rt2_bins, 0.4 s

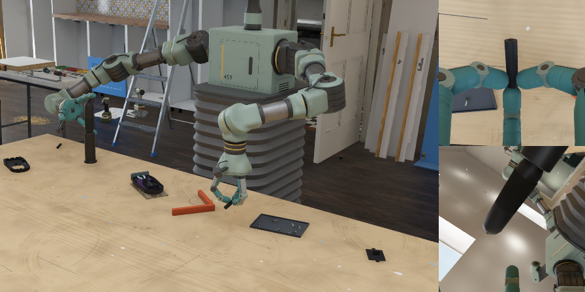R 396 -488 167, 26 97 0, -97 26 0, 142, tips 0 -82 146, 71 41 147, -71 41 147. L 549 296 76, 0 0 -100, 58 -81 0, 8, tips 0 14 132, 11 -6 133, -8 -5 131. Base. Camera 1780 1125 689, -78 -56 -29, -59 81 3

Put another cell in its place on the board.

0 128 128 128 128 128 128 0 128 128 128 128 128 128 128 128 128 128 128 128 128 128 128 255 128 128 128 128 128 128 128 128 128 128 128 128
